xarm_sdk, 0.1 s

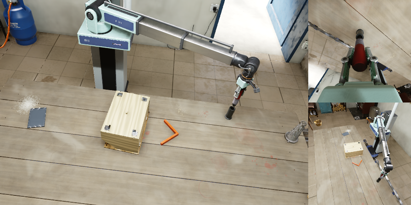R 442 928 224, 0 2 -100, 61 -79 -1, 31. Base. Camera 1569 442 1339, -66 -1 -75, -10 99 8
arm.set_servo_cartesian([441.9, 928.1, 223.9, -179.1, -0.9, 37.5])
arm.set_gripper_position(277)
base.move(0.0, 0.0, 0.0)

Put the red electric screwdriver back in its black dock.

arm.set_servo_cartesian([442.8, 927.6, 193.7, -179.1, -0.9, 37.5])
arm.set_gripper_position(190)
